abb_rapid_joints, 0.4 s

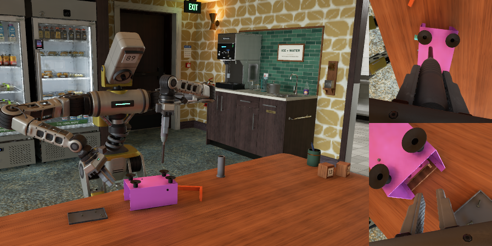R joints 85 71 -110 125 -98 33 4, 380 -166 885, 26 56 -79, 77 -62 -18, 19. L joints 101 31 -79 104 -75 99 149, 396 78 1083, -1 -8 -100, 96 -29 2, 32. Torso joints 411. Base. Camera 1692 -629 1411, -83 52 -20, 53 85 2
T_ROB_R: MoveAbsJ [85.5,71.3,-110.5,125.4,-97.8,33.5,4.2], vmax, fine, tool0;
T_ROB_R: g_MoveTo 18.7;
T_ROB_L: MoveAbsJ [101.1,31.3,-79.2,104.4,-75.0,99.2,149.2], vmax, fine, tool0;
T_ROB_L: g_MoveTo 31.8;
Set_torso [411.3];
Set_base [0.0,0.0,0.0];

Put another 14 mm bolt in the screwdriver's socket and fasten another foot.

T_ROB_R: MoveAbsJ [86.6,70.7,-110.5,124.0,-103.2,45.6,19.7], vmax, fine, tool0;
T_ROB_R: g_MoveTo 23.7;
T_ROB_L: MoveAbsJ [101.1,30.2,-77.3,98.5,-74.1,97.3,148.9], vmax, fine, tool0;
T_ROB_L: g_MoveTo 22.1;
